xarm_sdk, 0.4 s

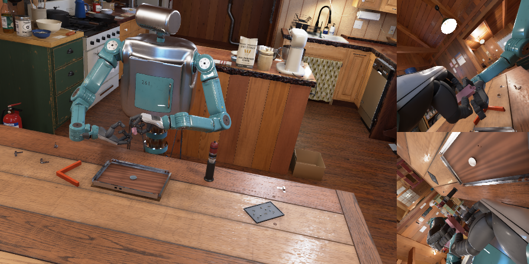R 452 -19 218, -28 77 57, -24 52 -82, 21, tips 16 21 107, 17 72 107, 6 43 74. L 451 -1 217, 14 -71 -69, -39 60 -70, 8, tips 17 -31 106, 18 -62 108, 6 -45 63. Base. Camera 1773 418 911, -89 -9 -44, -15 98 12
right.set_servo_cartesian([451.9, -19.5, 218.1, -55.3, 2.5, 21.4])
right.set_gripper_position(189)
right.move_thumb(16.5, 21.4, 106.6)
right.move_index(16.8, 72.3, 107.4)
right.move_middle(6.4, 43.2, 73.7)
left.set_servo_cartesian([451.3, -1.0, 217.0, -134.8, -11.1, -158.0])
left.set_gripper_position(67)
left.move_thumb(17.3, -30.8, 106.4)
left.move_index(17.8, -62.1, 108.1)
left.move_middle(6.2, -44.6, 62.7)
base.move(0.0, 0.0, 0.0)

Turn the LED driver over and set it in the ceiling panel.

right.set_servo_cartesian([451.8, -90.6, 218.9, -79.8, -19.0, 38.6])
right.set_gripper_position(193)
right.move_thumb(16.1, 21.5, 105.8)
right.move_index(16.7, 72.3, 107.4)
right.move_middle(6.4, 43.4, 73.3)
left.set_servo_cartesian([502.9, -15.2, 154.4, -159.5, -16.5, -134.7])
left.set_gripper_position(0)
left.move_thumb(17.7, -34.5, 103.8)
left.move_index(19.2, -55.4, 104.6)
left.move_middle(6.2, -44.6, 62.6)
base.move(0.0, -0.2, 0.0)
